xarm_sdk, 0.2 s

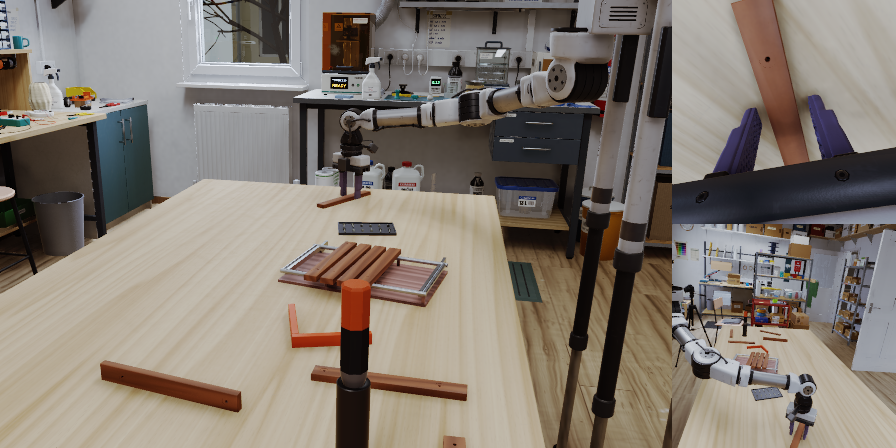R 803 -333 19, 0 1 -100, -87 49 0, 44. Base. Camera 501 1528 494, 17 -94 -29, -98 -19 1
arm.set_servo_cartesian([802.7, -333.3, 18.9, 179.9, 0.4, -119.6])
arm.set_gripper_position(343)
base.move(0.0, 0.0, 0.0)

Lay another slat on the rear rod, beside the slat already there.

arm.set_servo_cartesian([803.3, -333.7, 15.7, 180.0, 0.4, -119.6])
base.move(-0.2, 0.0, 0.0)
